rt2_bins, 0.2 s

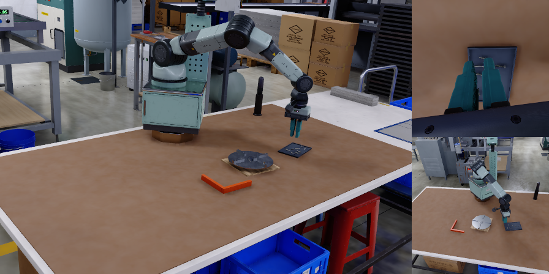R 129 529 108, -3 2 -100, -36 -93 0, 12. Camera 1976 261 739, -94 -5 -35, -8 99 7

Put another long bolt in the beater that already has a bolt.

0 108 138 129 136 150 143 222
